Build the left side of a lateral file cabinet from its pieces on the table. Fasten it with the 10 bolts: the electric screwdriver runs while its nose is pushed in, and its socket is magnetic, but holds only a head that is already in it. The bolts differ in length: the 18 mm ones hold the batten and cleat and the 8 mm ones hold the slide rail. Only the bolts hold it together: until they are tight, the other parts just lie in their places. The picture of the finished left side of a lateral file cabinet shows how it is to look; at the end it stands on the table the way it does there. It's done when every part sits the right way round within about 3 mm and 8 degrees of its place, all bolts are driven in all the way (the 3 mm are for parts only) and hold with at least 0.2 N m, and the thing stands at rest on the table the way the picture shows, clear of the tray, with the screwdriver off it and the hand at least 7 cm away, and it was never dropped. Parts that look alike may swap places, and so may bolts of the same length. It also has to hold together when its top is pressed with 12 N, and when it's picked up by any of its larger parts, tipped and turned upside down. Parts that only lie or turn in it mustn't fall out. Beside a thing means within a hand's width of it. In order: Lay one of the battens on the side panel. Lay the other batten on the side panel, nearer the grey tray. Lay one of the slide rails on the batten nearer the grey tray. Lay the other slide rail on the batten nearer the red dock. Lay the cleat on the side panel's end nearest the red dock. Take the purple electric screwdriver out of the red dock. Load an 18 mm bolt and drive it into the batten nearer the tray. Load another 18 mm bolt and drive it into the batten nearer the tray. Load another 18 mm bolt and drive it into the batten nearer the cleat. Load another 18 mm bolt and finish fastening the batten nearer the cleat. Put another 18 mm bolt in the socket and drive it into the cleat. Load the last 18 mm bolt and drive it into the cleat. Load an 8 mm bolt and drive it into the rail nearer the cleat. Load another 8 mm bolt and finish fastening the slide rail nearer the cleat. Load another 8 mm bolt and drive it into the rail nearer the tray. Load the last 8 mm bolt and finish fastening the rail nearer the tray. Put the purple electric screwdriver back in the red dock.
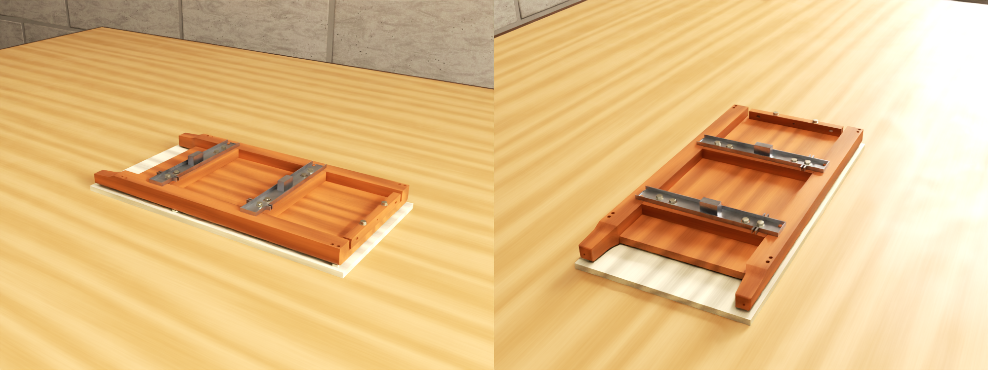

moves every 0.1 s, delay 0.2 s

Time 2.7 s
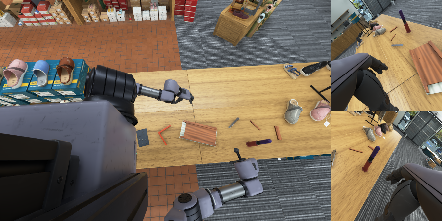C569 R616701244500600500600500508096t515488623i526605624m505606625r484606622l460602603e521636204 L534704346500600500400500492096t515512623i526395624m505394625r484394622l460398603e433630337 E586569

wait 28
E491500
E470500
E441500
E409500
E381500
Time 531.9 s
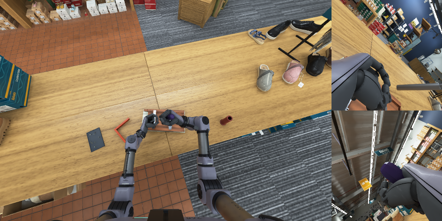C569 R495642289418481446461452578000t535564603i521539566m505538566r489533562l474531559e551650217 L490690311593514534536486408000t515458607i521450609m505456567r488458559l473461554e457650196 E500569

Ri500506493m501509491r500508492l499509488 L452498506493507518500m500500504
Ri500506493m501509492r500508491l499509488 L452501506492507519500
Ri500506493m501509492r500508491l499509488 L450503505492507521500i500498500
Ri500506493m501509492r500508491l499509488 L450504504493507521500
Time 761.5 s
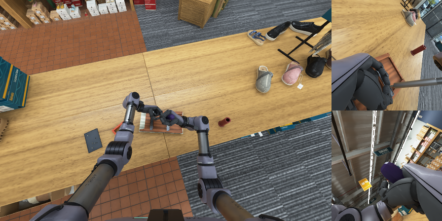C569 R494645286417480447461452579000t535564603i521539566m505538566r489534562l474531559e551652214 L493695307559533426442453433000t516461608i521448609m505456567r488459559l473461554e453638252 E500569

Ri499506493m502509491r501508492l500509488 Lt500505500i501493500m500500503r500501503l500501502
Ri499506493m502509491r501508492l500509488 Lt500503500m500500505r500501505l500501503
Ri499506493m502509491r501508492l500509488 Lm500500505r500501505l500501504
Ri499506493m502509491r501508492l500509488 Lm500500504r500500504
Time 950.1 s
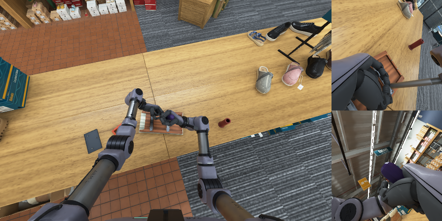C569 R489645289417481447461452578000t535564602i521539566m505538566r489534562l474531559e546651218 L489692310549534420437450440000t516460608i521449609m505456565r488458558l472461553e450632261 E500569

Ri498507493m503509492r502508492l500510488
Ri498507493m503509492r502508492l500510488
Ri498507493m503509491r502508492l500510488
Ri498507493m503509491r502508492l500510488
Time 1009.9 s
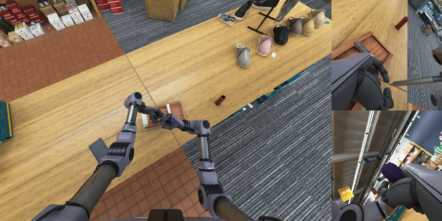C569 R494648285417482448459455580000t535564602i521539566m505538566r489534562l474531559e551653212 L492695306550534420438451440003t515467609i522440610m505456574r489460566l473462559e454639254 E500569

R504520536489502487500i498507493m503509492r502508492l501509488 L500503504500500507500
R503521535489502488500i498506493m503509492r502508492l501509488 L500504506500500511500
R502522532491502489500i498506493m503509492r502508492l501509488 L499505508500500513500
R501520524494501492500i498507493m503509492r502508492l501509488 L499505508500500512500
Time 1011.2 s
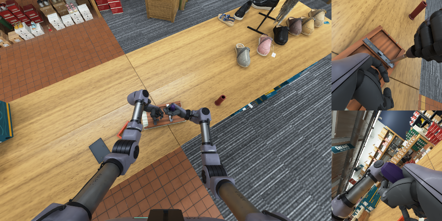C569 R497666309411494454455489589000t535564602i521539566m505538566r489534562l474531559e555650232 L491698309541545420451437440003t515467609i522440610m505456574r489460566l473462559e460636256 E500569

Ri498507493m503509491r502508492l501509488
R500500501i498507493m503509492r502508492l501509488
Ri498507493m503509492r502508492l501510488
Ri498507493m503509492r502508492l501510488 L500500501
Ri498507493m503509492r502508492l501509488
Ri498507493m503509492r502508492l501509488
Ri498506493m503509491r502508492l501509488
Ri498506493m503509491r502508492l501509488
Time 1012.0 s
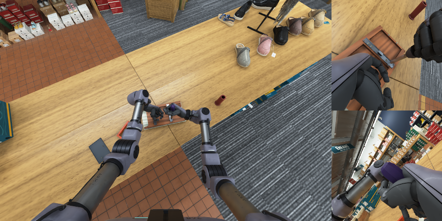C569 R497666309411494454455489589000t535564602i521539566m505538566r489534562l474531559e555650232 L491698309541545420451437440003t515467609i522440610m505456574r489460566l473462559e460636257 E500569

Ri498507493m503509491r502508492l501509488
Ri498507493m503509492r502508492l501509488
Ri498507493m503509492r502508492l501509488
Ri498507493m503509492r502508492l501509488
Ri498507493m503509492r502508492l501509488
Ri498507493m503509492r502508492l501509488
Ri498507493m503509491r502508492l501509488
Ri498506493m503509491r502508492l501509488
Ri498506493m503509491r502508492l501509488
Ri498507493m503509492r502508492l501509488
R499502500i498507493m503509492r502508492l501510488
R498506501i498507493m503509492r502508492l501510488
R499505501i498507493m503509492r502508492l501509488
Ri498506493m503509491r502508492l501509488
Ri498506493m503509491r502508492l501509488
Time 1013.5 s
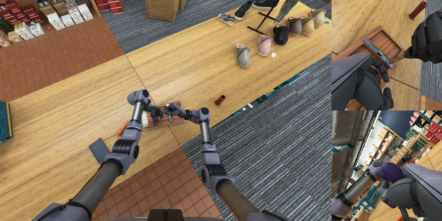C569 R497668309411494454455489588000t535564602i521539566m505538566r489534562l474531559e555650233 L491698309541545420451437440003t515467609i522440610m505456574r489460566l473462559e460636257 E500569

Ri498507493m503509491r502508492l501509488
Ri498507493m503509492r502508492l501509488
Ri498507493m503509492r502509492l501510488
Ri498507493m503509492r502509492l501510488
Ri498507493m503509492r502508492l501509488
Ri498506493m503509491r502508492l501509488
R500501500i498506493m503509491r502508492l501509488
R500503500i498507493m503509491r502508492l501509488
R500504501i498507493m503509492r502508492l501509488
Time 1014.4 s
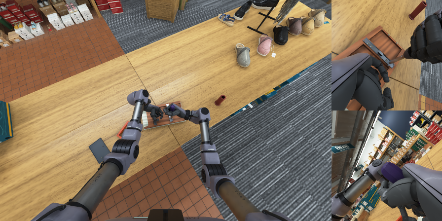C569 R497668309411494454455489589000t535564602i521539566m505538566r489534562l474531559e555650233 L491698309541545420451437440003t515467609i522440610m505456574r489460566l473462559e460636257 E500569

R500505500i498506493m503509492r502508492l501510488
Ri498506493m503509492r502508492l501510488
R501504500i498506493m503509491r502508492l501510488
R501504500i498507493m503509491r502508492l501509488
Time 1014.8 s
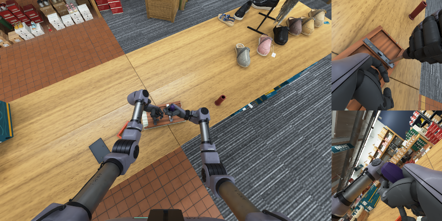C569 R497669309411494454455489589000t535564602i521539566m505538566r489534562l474531559e555650233 L491698309541545420451437440003t515467609i522440610m505456574r489460566l473462559e460636257 E500569

R501504499i498507493m503509491r502508492l501509488
R501504499i498506493m503509492r502508492l501510488
Ri498506493m503509492r502508492l501510488
R501505500i498507493m503509492r502508492l501510488
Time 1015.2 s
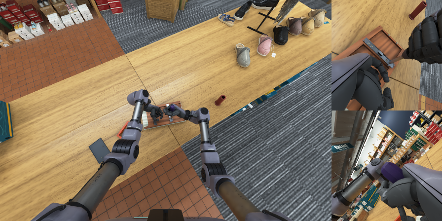C569 R497669309411494454455489589000t535564602i521539566m505538566r489534562l474531559e555650233 L491698309541545420451437440003t515467609i522440610m505456574r489460566l473462559e460636257 E500569

Ri498507493m503509491r502508492l501509488
Ri498506493m503509491r502508492l501510488
Ri498506493m503509491r502508492l501510488
Ri498507493m503509492r502508492l501510488
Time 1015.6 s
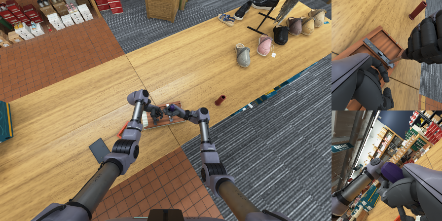C569 R497670309411494454455489589000t535564602i521539566m505538566r489534562l474531559e555650233 L491698309541545420451437440003t515467609i522440610m505456574r489460566l473462559e460636257 E500569

R502504499i498507493m503509492r502508492l501510488
R502505499i498507493m503509492r502508492l501510488
Ri498506493m503509492r502508492l501509488
Ri498506493m503509491r502508492l501510488
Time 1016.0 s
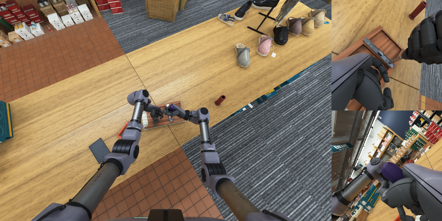C569 R497670309411494454455489589000t535564602i521539566m505538566r489534562l474531559e555650233 L491698309541545420451437440003t515467609i522440610m505456574r489460566l473462559e460636257 E500569

Ri498507493m503509491r502508492l501510488
Ri498507493m503509491r502508492l501510488
Ri498507493m503509492r502508492l501509487
Ri498507493m503509492r502508492l501509487
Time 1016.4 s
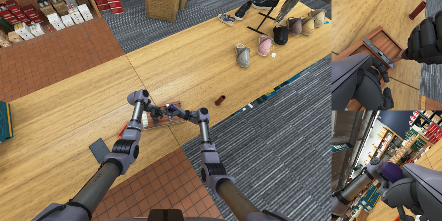C569 R497670309411495454455489589000t535564602i521539566m505538566r489534562l474531559e555650233 L491698309541545420451437440003t515467609i522440610m505456574r489460566l473462559e460636257 E500569

Ri498507493m503509492r502508492l501510488
R501505500i498507493m503509492r502508492l501510488
Ri498507493m503509492r502508492l501510488
Ri498506493m503509491r502508492l501510488
